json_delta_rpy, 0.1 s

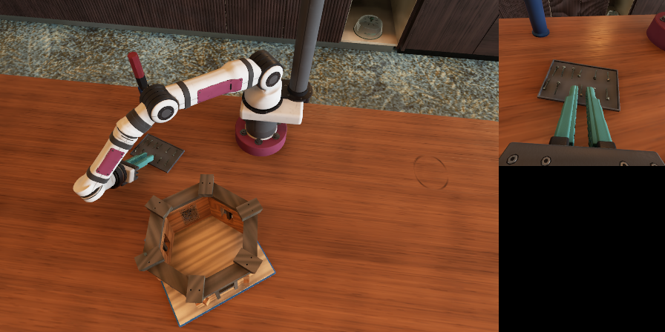R 158 -339 40, -79 23 -57, 28 96 0, 12. Camera 707 46 936, -53 -6 -85, -12 99 0

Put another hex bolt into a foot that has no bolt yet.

{"arm": {"position": {"x": -3.2, "y": 1.4, "z": -3.6}}}
